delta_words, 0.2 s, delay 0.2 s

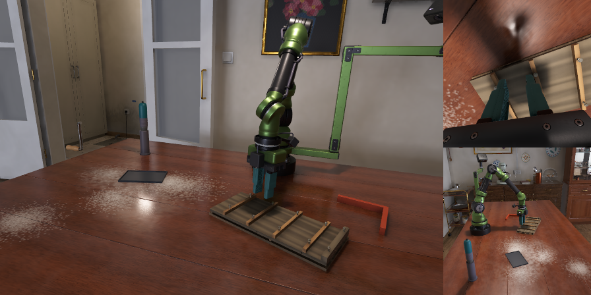R 123 312 674, -1 100 0, 63 0 -78, 30. Camera 371, 1 27 96, 100 -3 0

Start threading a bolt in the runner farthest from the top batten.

R left 15 away 13 ccw 49
